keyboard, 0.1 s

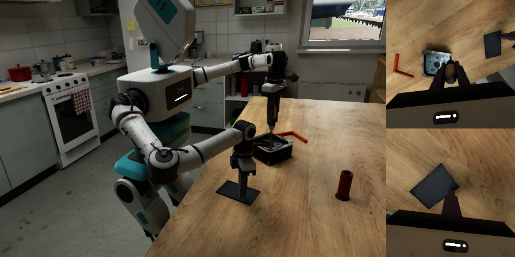R 154 614 810, 0 100 -1, 13 0 -99, 0. L 321 425 1061, 0 100 -1, -68 -1 -73, 29. Base. Camera 650, -2 39 92, 100 5 0

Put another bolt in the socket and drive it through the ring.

R> d3 f3 L> f2 x29
